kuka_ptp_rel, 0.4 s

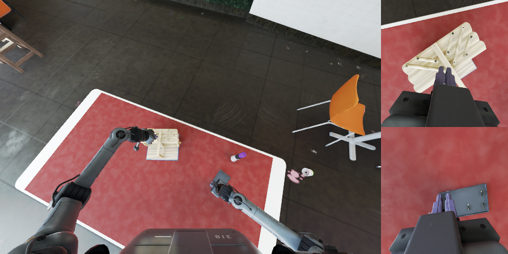R joints -19 34 -49 92 -5 -40 12, 162 -160 63, 16 19 -97, 75 -66 0, 10. L joints 15 37 -32 84 -55 -37 41, 471 245 208, 24 -23 -94, -71 -70 -1, 6. Torso joints 703. Base. Head 0 69. Camera 216 0 1050, 36 0 -93, 0 -100 0

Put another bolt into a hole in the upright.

R: PTP_REL {A1 1.15, A2 -1.06, A3 -1.04, A4 -3.06, A5 0.13, A6 0.35, A7 -1.74}
R: GRIP(9.9)
L: PTP_REL {A1 0.56, A2 -0.51, A3 -0.44, A4 -1.75, A5 0.33, A6 -0.11, A7 -0.58}
L: GRIP(0.2)
